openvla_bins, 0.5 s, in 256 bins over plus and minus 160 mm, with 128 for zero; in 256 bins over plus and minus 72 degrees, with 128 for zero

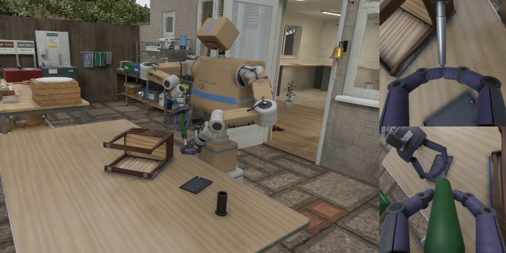R -33 8 1515, 13 87 -48, -90 30 31, 23, tips 0 -19 145, 0 20 146. L -15 137 1446, -44 50 75, 89 9 45, 0, tips 0 7 129, 0 -6 130. Base. Camera 654, 4 -96 -28

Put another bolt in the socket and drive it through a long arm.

128 127 128 132 157 112 16 128 128 128 128 128 128 128 127 129 128 128 128 0 128 128 128 128 128 128 128 128 128
